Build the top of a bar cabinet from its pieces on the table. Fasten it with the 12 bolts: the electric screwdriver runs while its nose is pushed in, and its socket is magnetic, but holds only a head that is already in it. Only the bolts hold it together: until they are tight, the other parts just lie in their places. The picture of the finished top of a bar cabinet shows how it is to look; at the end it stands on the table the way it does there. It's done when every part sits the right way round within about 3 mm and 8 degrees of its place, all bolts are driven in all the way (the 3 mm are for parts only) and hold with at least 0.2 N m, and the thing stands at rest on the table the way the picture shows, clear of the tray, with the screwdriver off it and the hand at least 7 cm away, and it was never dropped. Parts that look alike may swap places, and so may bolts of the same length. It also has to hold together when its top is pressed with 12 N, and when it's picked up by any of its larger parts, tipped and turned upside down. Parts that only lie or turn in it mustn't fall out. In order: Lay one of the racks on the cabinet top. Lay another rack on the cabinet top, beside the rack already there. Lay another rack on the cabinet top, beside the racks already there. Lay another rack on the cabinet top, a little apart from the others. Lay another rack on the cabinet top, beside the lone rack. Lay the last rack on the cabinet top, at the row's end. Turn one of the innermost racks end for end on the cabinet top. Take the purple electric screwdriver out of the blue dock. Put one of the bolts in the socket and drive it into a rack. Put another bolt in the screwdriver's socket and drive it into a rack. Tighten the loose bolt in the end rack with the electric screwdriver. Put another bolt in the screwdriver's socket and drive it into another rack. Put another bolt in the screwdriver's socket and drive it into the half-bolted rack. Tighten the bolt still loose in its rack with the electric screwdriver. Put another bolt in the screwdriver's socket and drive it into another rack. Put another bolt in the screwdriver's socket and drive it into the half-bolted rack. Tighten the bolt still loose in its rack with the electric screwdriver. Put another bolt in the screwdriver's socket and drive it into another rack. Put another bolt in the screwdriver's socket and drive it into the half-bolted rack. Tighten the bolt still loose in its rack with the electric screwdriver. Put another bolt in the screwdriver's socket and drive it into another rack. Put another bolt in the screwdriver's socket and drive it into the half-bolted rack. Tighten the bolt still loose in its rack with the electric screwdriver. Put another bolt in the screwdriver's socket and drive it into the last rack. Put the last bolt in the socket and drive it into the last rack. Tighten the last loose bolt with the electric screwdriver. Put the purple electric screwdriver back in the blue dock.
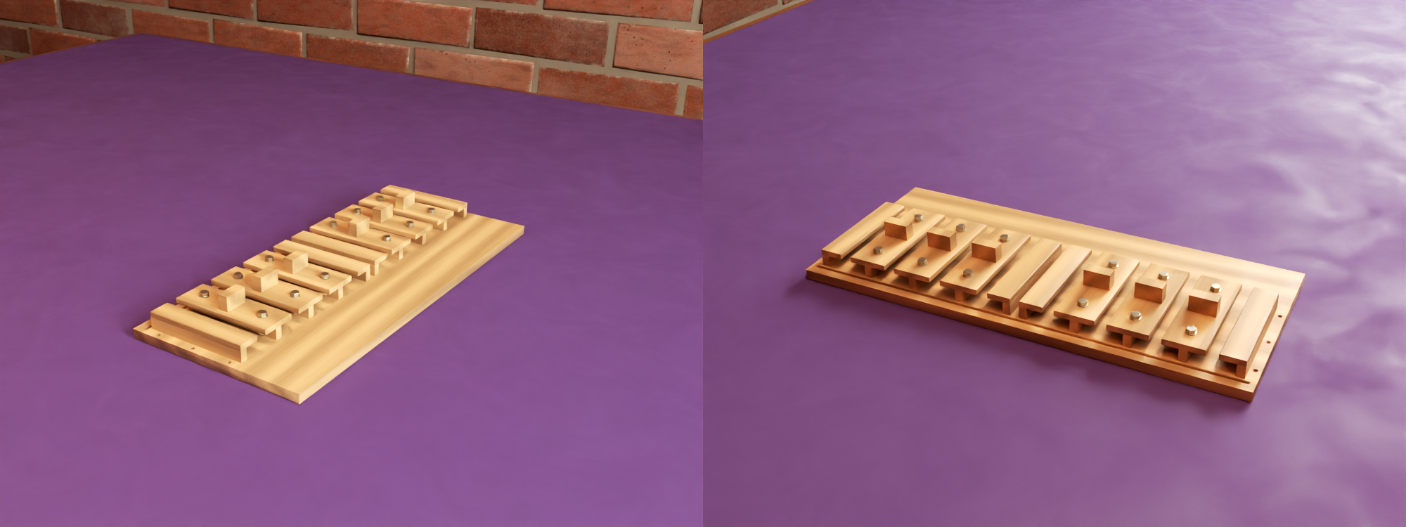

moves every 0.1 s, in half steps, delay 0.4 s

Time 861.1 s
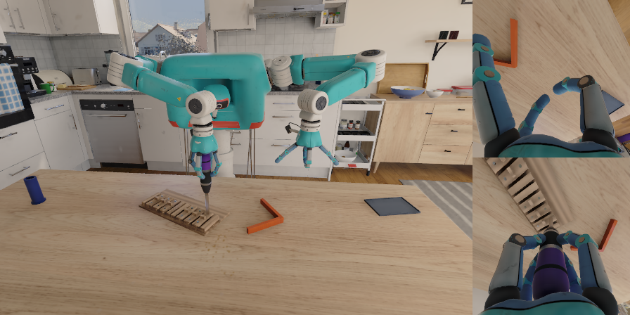C524 R473591429499600499595501469029t500479623i520500622m500522622r478500622e412517462 L556594445500600500513500599012t500513611i596500609m500487611r404500608e614518483

Rt498518491i480510490m491468480r531509481
R499504502t498518491i480510490m491468480r532509480
Rt498518491i480510490m491468480r532509480
R498506501t498518491i480510490m491468480r531509481
Rt498518491i480510490m491468480r531509481
Rt498518491i480510490m491468480r531509481
Rt498518491i480510490m491468480r532509480
R499504502t498518491i480510490m491468480r532509480
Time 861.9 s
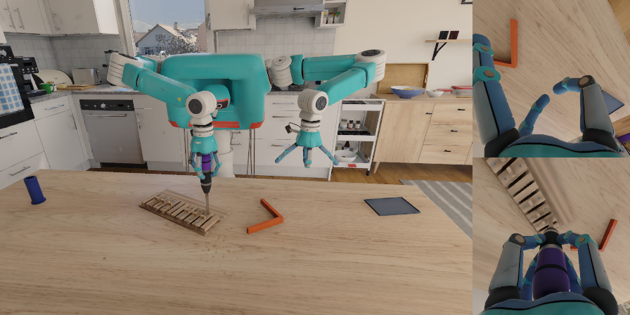C524 R474591429499600499595501469029t500479623i520500622m500522622r478500622e412517462 L556594445500600500513500599012t500513611i596500609m500487611r404500608e614518483

R499506502t498518491i480510490m491468480r531509481
Rt498518491i480510490m491468480r531509481
Rt498518491i480510490m491468480r531509481
Rt498518491i480510490m491468480r532509480
Rt498518491i480510490m491468480r532509480
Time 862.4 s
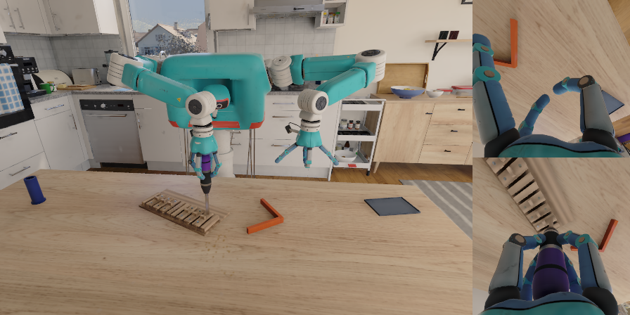C524 R473591429499600499595501470029t500479623i520500622m500522622r478500622e412517462 L556594445500600500513500599012t500513611i596500609m500487611r404500608e614518483

Rt498518491i480510490m491468480r531509481
R498506501t498518491i480510490m491468480r531509481
Rt498518491i480510490m491468480r531509481
Rt498518491i480510490m491468480r532509480
Rt498518491i480510490m491468480r532509480
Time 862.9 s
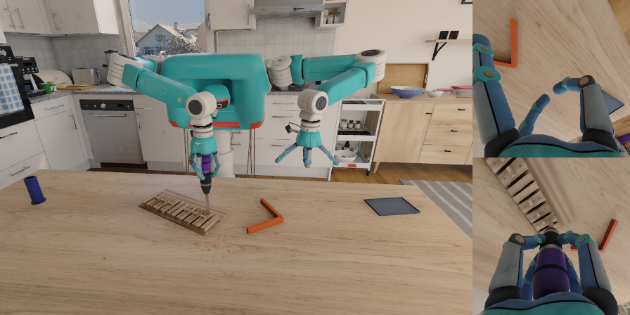C524 R473592429499600499595501469029t500479623i520500622m500522622r478500622e412517462 L556594445500600500513500599012t500513611i596500609m500487611r404500608e614518483

Rt498518491i480510490m491468480r531509481
Rt498518490i480510489m492466477r533508478
Rt498518491i479510490m492468479r532508480
Rt498518490i479510489m492468479r532508479
Rt498518491i479510490m492468480r531508481
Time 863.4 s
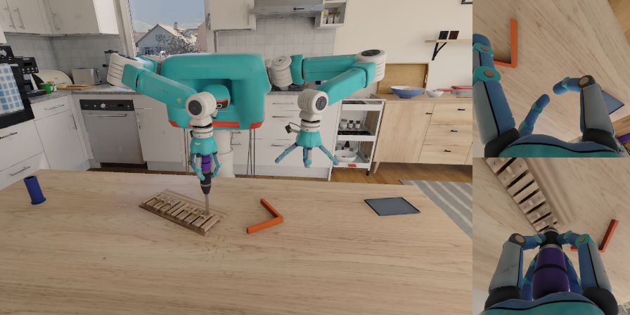C524 R473592429499600499595501470029t500479623i521500622m500521622r479500622e412517462 L556594445500600500513500599012t500513611i596500609m500487611r404500608e614518483

Rt498518490i479510489m492468479r531508480
Rt498518490i479510489m492468479r531508480
Rt498518491i479510489m492468479r531508480
Rt498518491i479510490m492468480r531508481
Rt499518491i479510490m492468480r531508481
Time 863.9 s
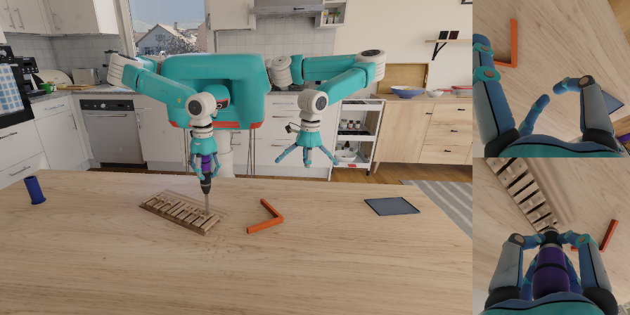C524 R473592429499600499595501470029t500479623i521500622m500521622r479500622e412517462 L556594445500600500513500599012t500513611i596500609m500487611r404500608e614518483

Rt499518491i479510490m492468480r531508481
Rt499518490i479510489m492468479r531508480
Rt499518490i479510489m492468479r531508480
Rt499518491i479510489m492468480r531508481
Rt499518491i479509489m492468480r531508481
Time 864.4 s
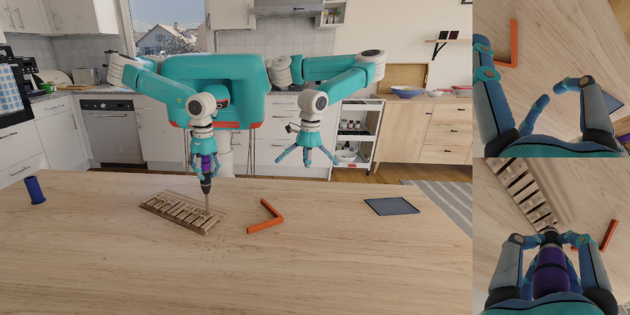C524 R473592429499600499595501469029t500479622i521500622m500521622r479500622e412517462 L556594445500600500513500599012t500513611i596500609m500487611r404500608e614518483

Rt499518491i479509489m492468480r531508481
Rt499518491i479509489m492468479r531508481
Rt499518491i479509489m492468479r531508481
Rt499518491i479509489m492468480r531508481
Rt499519491i479509489m492468480r531508481
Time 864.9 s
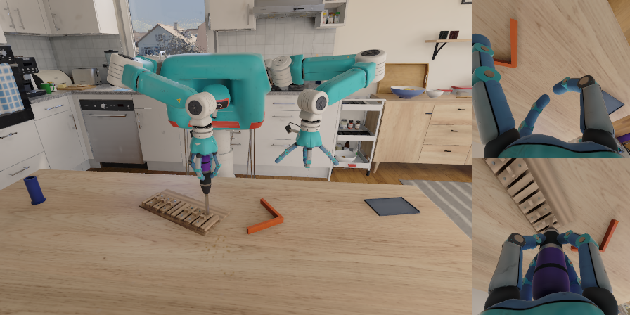C524 R473592429499600499595501469029t500479622i521500622m500521622r479500622e412517462 L556594445500600500513500599012t500513611i596500609m500487611r404500608e614518483

Rt499519491i479509489m492468480r531508481
Rt499519491i479509489m492468480r531508481
R499502502t499519491i479509489m492468479r531508481
R499502502500498500500t499519491i479509489m492468480r531508481
R499500502500496500500t499519490i479509489m492468479r531508481
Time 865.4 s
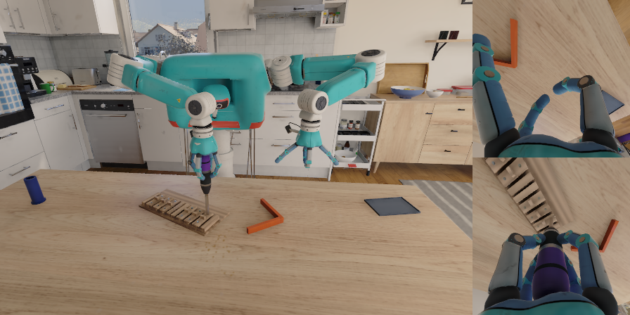C524 R473592429499600499595501469029t500479622i521500622m500521622r479500622e412517462 L556594445500600500513500599012t500513611i596500609m500487611r404500608e614518483

R499498502500494500500t499519490i479509489m492468479r531508481
R495496503499494498500t499519490i479509489m492468479r531508481
R486494504498494493500t499519491i479509489m492468480r531508481
R477496508496496484500t499519491i478509489m492468480r531508481
R466500511492498477500t499519491i478509489m492468480r531508481
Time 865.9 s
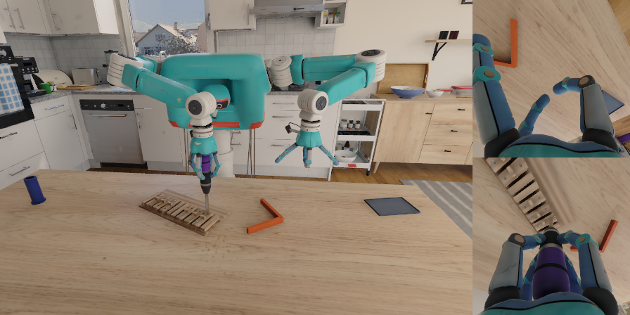C524 R473592429499600499596501471029t500479623i521500622m500521622r479500622e412517462 L556594445500600500513500599012t500513611i596500609m500487611r404500608e614518483

R460502515490500472500t499519490i478509488m492468479r531508480
R458506517490500470500t499519490i478509489m492468479r532508480
R458508515490500470500t499519490i478509489m492468480r532508480e408514521
R459510513492500471500t499519490i478509489m492469480r532508480
R461514513492500471500t499519490i478509489m492468480r531508480
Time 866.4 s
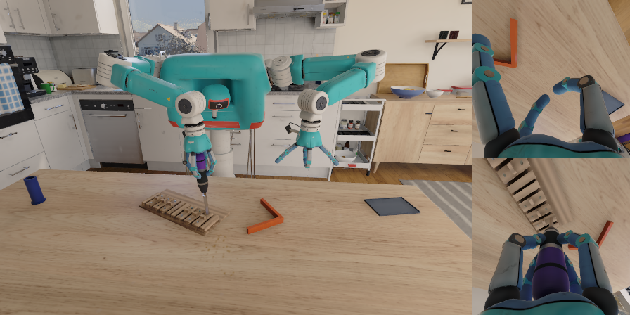C524 R469591430509599495596490475029t500479623i521500622m500521622r479500622e401517462 L556594445500600500513500599012t500513611i596500609m500487611r404500608e614518483

R463516514490500470500t499519490i478509488m492468479r531508480
R469514514491500472500t499519490i478509488m492468479r531508480
R476510510494498479500t499519490i478509488m492468479r531508480
R486506506496498486500t499519490i478509489m492468479r531508480
Rt499519490i478509488m492468479r531508480
